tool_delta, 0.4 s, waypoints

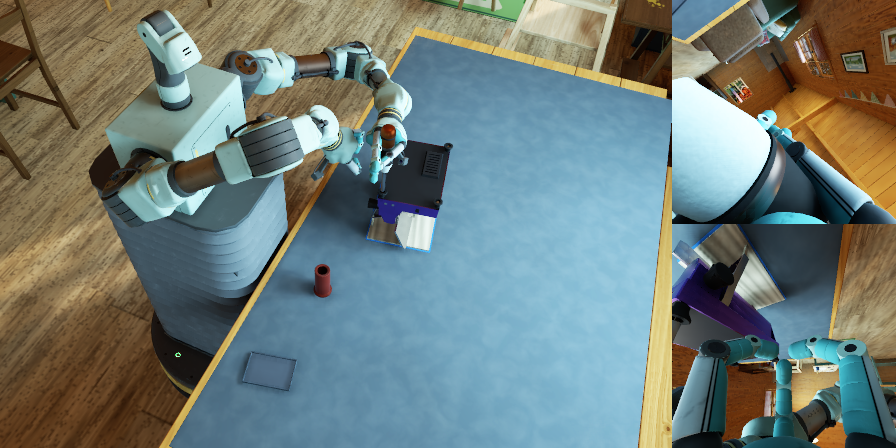R 54 1040 1028, 37 82 44, -40 -28 87, 14, tips 0 -15 133, 13 7 132, -13 8 133. L 107 917 863, -18 0 -98, 98 -1 -18, 22, tips 0 -17 142, 13 -12 155, -19 -10 156. Base. Camera 2034, 1 79 61, 100 -1 0

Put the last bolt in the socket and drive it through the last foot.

R500500500t500500500i500500500m501499500 L504500498500499499511t502471474i499513498m507516495 B500500500
